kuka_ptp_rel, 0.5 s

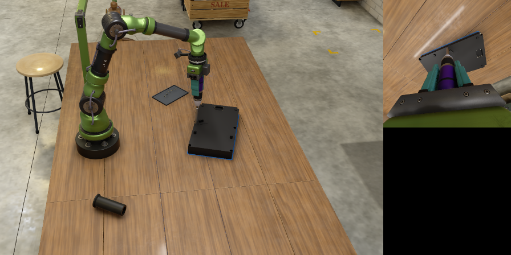R joints 7 14 19 98 -30 79 22, 401 53 964, 4 -4 -100, 50 86 -2, 38. Camera 143 -1389 1902, 13 78 -61, 99 -14 3

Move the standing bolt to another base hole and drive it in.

PTP_REL {A1 -0.12, A2 -0.36, A3 0.06, A4 0.67, A5 0.22, A6 -0.39, A7 0.35}
GRIP(29.2)
